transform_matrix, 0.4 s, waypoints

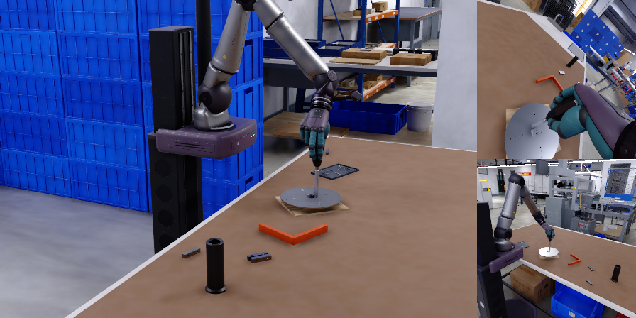R 456 -97 157, 2 -10 -99, 8 -99 10, 20, tips 16 31 124, 24 63 125, 6 67 124, -10 43 56, -22 42 51. Base. Camera 1031 -1799 682, -42 86 -29, 90 44 -1
matrix: 0.997 0.079 0.015 0.456 0.080 -0.992 -0.099 -0.097 0.007 0.100 -0.995 0.157; gripper: 0.020; thumb: 0.016 0.031 0.124; index: 0.024 0.063 0.125; middle: 0.006 0.067 0.124; ring: -0.010 0.043 0.056; little: -0.022 0.042 0.051
base: 0.000 0.000 0.000

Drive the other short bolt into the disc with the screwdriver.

matrix: 0.997 0.078 0.016 0.456 0.079 -0.992 -0.102 -0.097 0.008 0.103 -0.995 0.157; gripper: 0.004; thumb: 0.018 0.059 0.113; index: 0.022 0.052 0.121; middle: 0.005 0.050 0.116
